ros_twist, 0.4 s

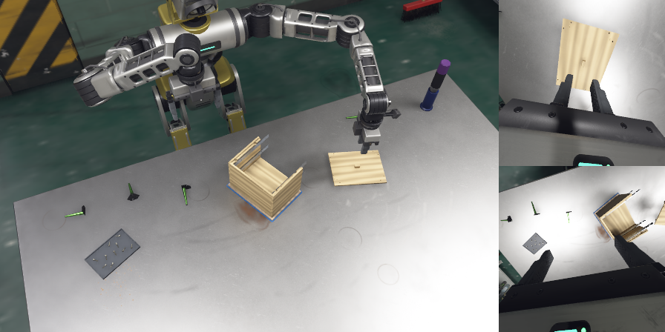R 389 -109 1173, 0 0 -100, 0 100 0, 110. L 504 401 895, -1 1 -100, 95 -31 -1, 32. Base. Camera 1249 -285 2148, -53 20 -82, 37 93 -1

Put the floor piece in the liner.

right_twist: {linear: {x: 0.000, y: 0.000, z: 0.000}, angular: {x: 0.00, y: 0.00, z: 0.00}}
right_gripper: {position: 0.110}
left_twist: {linear: {x: -0.002, y: 0.001, z: -0.043}, angular: {x: 0.00, y: 0.00, z: 0.00}}
left_gripper: {position: 0.032}
cmd_vel: {linear: {x: 0.000, y: 0.000}, angular: {z: 0.000}}
